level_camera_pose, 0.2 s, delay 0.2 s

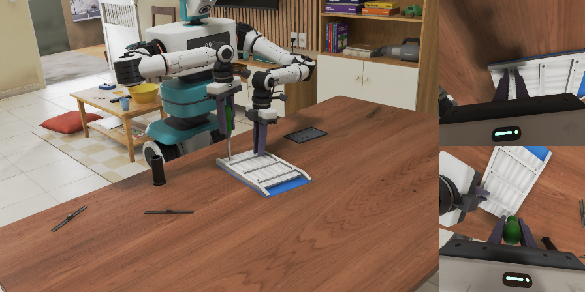R -15 571 1514, 0 100 0, -61 0 -79, 35. L 92 693 1576, -9 99 -6, 50 0 -86, 16. Base. Camera 722, -3 39 92, 100 7 0
R496643628500600500439500421035 L523673644491599494550500414016 B500500500

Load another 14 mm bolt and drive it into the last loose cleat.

R497645629500600500439500421000 L523674644491599495550500414000
